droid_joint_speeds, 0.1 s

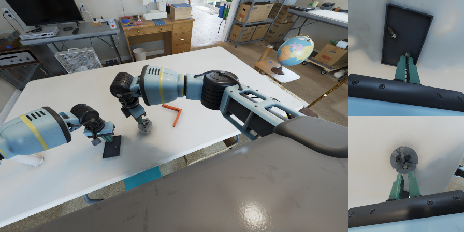R joints 102 4 -88 71 -103 88 134, 529 25 114, 1 -1 -100, -92 -40 -1, 12. L joints 102 33 -104 83 -97 69 -137, 536 200 17, -1 0 -100, 17 99 0, 4. Torso joints 435. Base. Head -20 53. Camera 168 -25 577, 56 -21 -80, -34 -94 0

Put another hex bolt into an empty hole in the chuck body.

[0.00, 0.00, 0.00, 0.00, 0.00, 0.00, 0.00, 0.89, 0.00, 0.00, 0.00, 0.00, 0.00, 0.00, 0.00, 1.00, 0.000, 0.000, 0.000, 0.00, 0.00, 0.00]
